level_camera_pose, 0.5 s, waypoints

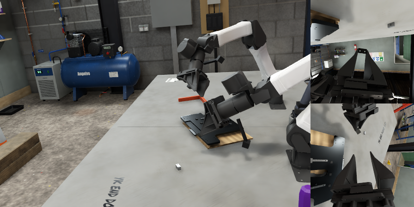R 134 340 1100, -30 66 -69, -59 -70 -41, 42. L 129 449 958, -80 48 36, -52 -25 -82, 23. Camera 540, -3 32 95, 100 10 0
R534585525470566431441430459042 L532612490420548536448475418023

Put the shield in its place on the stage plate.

R533585525469566431441430459042 L533599507427523565435445447019
